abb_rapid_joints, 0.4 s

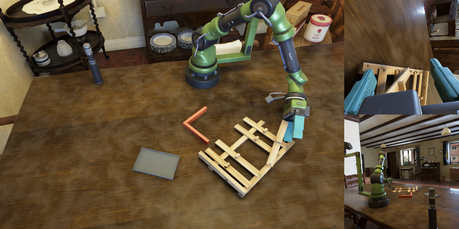R joints -32 42 17 111 -122 74 36, 447 219 822, 82 -30 -49, 46 -18 87, 91. Camera 884 -242 1508, -66 6 -74, 14 99 -4
MoveAbsJ [-32.4,42.4,17.2,111.5,-121.9,74.4,36.5], vmax, fine, tool0;
g_MoveTo 90.8;

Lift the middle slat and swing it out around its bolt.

MoveAbsJ [-32.2,43.8,16.8,110.8,-122.2,73.8,36.8], vmax, fine, tool0;
g_MoveTo 93.9;
